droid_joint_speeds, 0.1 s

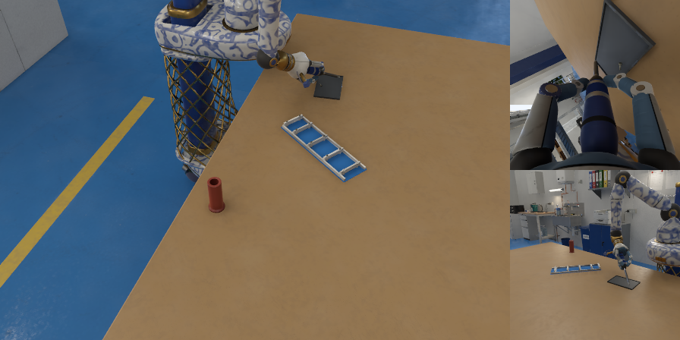R joints 53 49 -2 130 73 61 50, 375 -94 82, 53 68 -50, -80 21 -56, 20, tips 0 -17 146, 21 10 146, -10 9 145. Torso joints 540. Base. Camera 659 -1564 1056, -24 67 -71, 94 33 -1

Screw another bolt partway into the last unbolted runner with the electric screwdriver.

[-0.59, -0.91, -0.01, 0.37, 0.05, -0.76, 0.33, 0.86, 0.000, 0.000, 0.000, -0.009, -0.002, 0.000, 0.000, 0.000, 0.000, -0.001, 0.000, 0.000, 0.00]
